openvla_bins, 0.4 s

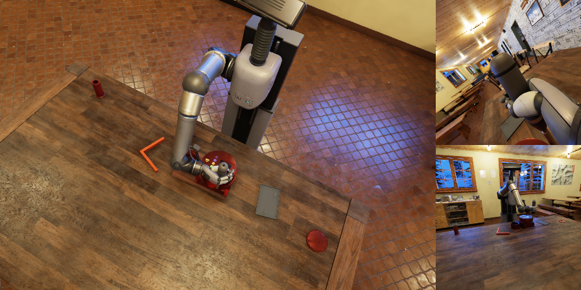R 52 97 1049, 90 -22 37, 37 83 -41, 0, tips 13 48 97, 19 44 102, 3 43 102, -11 44 102. Base. Camera 1168, 10 -51 -85

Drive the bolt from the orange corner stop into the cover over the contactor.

128 129 129 128 128 128 0 128 127 129 128 128 128 128 128 128 128 130 128 128 128 128
